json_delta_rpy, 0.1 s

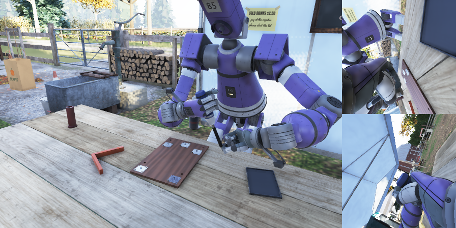R 476 133 287, -56 72 41, 81 58 8, 0, tips 35 64 103, 20 37 68, 5 36 68, -9 33 62. L 484 149 90, 38 -80 -46, 92 38 9, 0, tips 18 -41 106, 19 -54 108, 7 -44 65, -10 -42 58. Base. Camera 1186 430 498, -77 -54 -35, -58 82 0

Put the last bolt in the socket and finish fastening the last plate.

{"left": {"position": {"x": -0.6, "y": 2.2, "z": -2.4}, "middle": {"middle_x": 0.0, "middle_y": -0.1, "middle_z": 1.3}, "ring": {"ring_x": 0.0, "ring_y": 1.2, "ring_z": 2.0}}}
